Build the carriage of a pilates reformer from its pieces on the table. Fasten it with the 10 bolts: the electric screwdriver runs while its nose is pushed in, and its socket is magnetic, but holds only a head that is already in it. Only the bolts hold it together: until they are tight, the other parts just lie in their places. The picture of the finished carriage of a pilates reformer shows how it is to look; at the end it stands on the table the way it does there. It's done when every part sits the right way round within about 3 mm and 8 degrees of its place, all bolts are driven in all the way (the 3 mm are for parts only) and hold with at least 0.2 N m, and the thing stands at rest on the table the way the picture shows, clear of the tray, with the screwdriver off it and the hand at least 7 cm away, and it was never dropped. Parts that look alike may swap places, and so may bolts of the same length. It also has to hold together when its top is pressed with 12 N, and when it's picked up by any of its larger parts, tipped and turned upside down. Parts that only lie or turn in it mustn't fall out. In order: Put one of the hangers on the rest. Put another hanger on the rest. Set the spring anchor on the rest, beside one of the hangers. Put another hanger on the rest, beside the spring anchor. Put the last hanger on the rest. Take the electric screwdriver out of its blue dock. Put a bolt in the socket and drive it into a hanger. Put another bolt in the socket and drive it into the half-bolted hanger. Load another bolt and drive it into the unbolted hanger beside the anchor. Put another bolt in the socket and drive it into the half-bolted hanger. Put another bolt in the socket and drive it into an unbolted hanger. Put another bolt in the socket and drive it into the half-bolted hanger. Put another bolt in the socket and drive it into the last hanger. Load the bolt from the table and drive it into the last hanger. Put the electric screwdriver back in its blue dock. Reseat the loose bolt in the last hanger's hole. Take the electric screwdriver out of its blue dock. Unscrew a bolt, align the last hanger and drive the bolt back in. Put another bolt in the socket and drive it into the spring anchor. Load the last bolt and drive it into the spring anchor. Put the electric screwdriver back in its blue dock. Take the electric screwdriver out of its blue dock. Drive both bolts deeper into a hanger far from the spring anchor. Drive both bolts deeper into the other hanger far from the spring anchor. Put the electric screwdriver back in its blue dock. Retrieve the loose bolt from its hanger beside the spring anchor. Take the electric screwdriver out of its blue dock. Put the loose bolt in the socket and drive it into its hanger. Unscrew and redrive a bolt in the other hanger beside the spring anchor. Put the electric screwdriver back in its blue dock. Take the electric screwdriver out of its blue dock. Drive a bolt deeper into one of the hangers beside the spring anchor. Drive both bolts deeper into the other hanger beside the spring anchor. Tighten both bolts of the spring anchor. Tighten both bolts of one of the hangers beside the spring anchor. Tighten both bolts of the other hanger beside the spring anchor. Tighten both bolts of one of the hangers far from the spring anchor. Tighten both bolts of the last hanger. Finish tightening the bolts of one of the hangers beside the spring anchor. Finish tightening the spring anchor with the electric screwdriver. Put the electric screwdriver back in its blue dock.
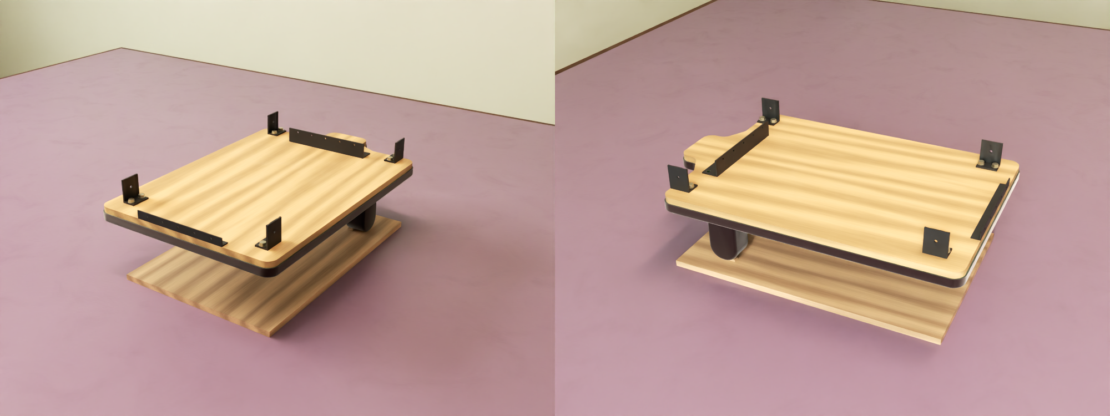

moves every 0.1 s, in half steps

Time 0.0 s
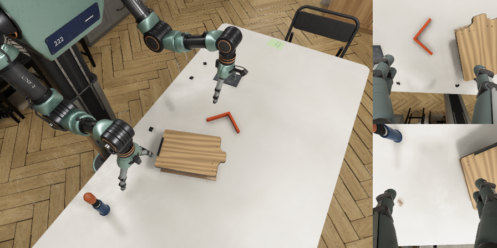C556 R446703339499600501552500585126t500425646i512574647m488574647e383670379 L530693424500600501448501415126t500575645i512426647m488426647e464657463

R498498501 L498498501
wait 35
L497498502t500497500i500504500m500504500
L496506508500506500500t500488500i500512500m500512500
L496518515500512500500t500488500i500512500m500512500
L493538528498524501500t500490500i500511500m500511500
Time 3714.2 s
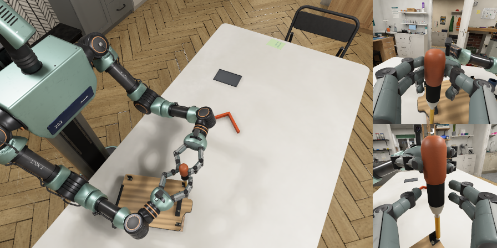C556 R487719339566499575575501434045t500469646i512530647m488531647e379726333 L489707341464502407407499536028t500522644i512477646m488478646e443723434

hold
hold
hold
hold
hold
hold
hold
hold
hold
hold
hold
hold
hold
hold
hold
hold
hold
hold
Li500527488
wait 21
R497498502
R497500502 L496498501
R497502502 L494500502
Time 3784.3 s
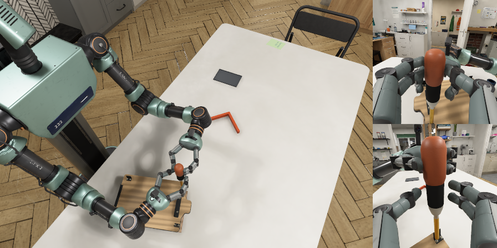C556 R484719339566499575575499434044t500469645i512530647m488530646e376727334 L486707341464502407407499536027t500522644i512478646m488478646e439725434

R512502496 L513500498
R510502497 L513500498
R504502499
R501500502 L498500501
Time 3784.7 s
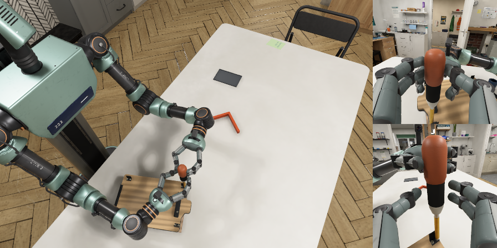C556 R486720338566499575575499434044t500469645i512530647m488530646e378726333 L488707341464502407407499536027t500522644i512478646m488477646e441724434

R498500501
R497502502 L497502502
R497504502 L498502501
R498504501t500505500i500495500m500495500 L498504501
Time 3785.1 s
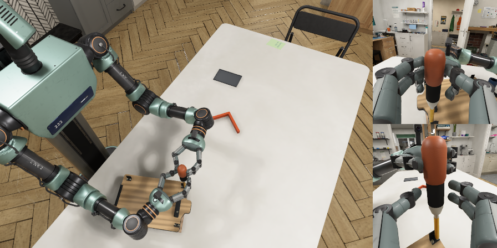C556 R486720338566499575575499434044t500469645i512530647m488529646e377726333 L488708341464502407407499536027t500522644i512478646m488477646e441724434

R498502501 L498502501
Rt500505500i500495500
R496500501t500505500i500495500m500496500 L496498501
Rt500505500i500495500m500496500
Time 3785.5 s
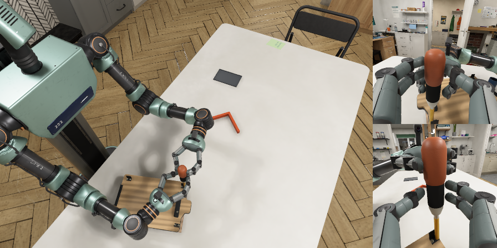C556 R486721338566499575575499434031t500476645i512524647m488524646e377726333 L488709341464502407407499536027t500522644i512478646m488477646e441724434

Rt500505500i500495500m500496500 L497496500
Rt500505500i500499500m500496500 L498496501
Rt500505500i500501500m500501500
Rt500508497i500492498m500494498
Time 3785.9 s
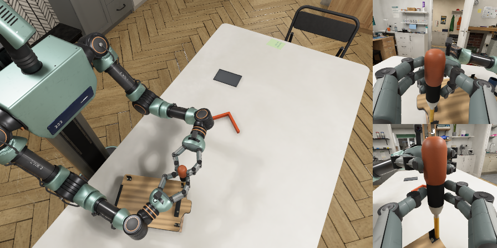C556 R486721338566499575575499434027t500479646i512523647m488523647e377726333 L488709341464502407407499536027t500522644i512478646m488477646e441724434

Rt500520491i500481494m500484494
Rt500530483i500472488m500474489
Rt500531483i500472488m500473489
Rt500531483i500472488
